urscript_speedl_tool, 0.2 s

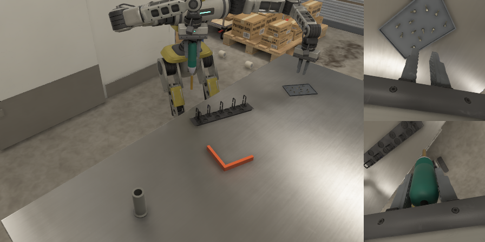R 42 539 1122, 0 100 0, -100 0 -7, 36. L 604 733 1333, 0 100 0, -78 0 63, 20. Base. Camera 1590, 0 62 78, 100 0 0

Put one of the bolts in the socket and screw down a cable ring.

speedl(in_tool([0.000, 0.000, 0.000, 0.00, 0.00, 0.00]), a=5) # right
rq_move(195) # right
speedl(in_tool([-0.051, -0.047, 0.053, -0.01, 0.00, 1.70]), a=5) # left
rq_move(209) # left
set_base([0.000, 0.000, 0.00])
